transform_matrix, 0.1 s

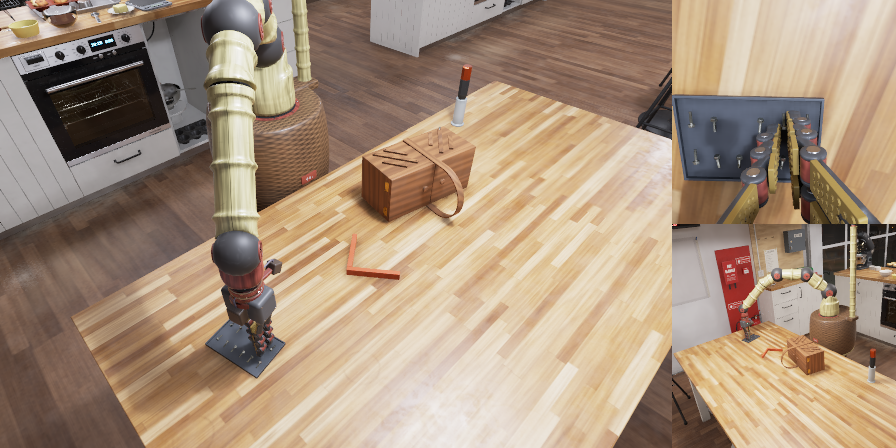R 587 -464 784, -1 0 -100, 95 31 -1, 6. Base. Camera 1090 -685 1587, -55 49 -67, 68 73 -2
matrix: -0.305 0.952 -0.007 0.587 0.952 0.305 0.003 -0.464 0.005 -0.005 -1.000 0.784; gripper: 0.006
base: 0.000 0.000 0.000

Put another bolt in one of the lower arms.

matrix: -0.305 0.952 -0.006 0.587 0.952 0.305 0.002 -0.458 0.004 -0.005 -1.000 0.796
